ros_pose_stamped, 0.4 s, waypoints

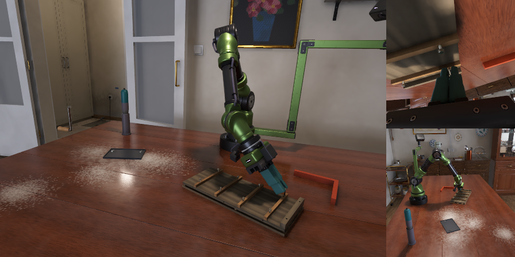R 414 169 50, 16 65 -74, -92 37 13, 6. Camera 1030 119 371, -91 -30 -27, -32 95 3
pose: {position: {x: 0.4142, y: 0.1691, z: 0.0497}, orientation: {x: -0.503, y: 0.786, z: 0.248, w: 0.262}}
gripper: {position: 0.0058}

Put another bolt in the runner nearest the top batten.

pose: {position: {x: 0.4126, y: 0.1693, z: 0.0464}, orientation: {x: -0.503, y: 0.786, z: 0.248, w: 0.262}}
gripper: {position: 0.0000}
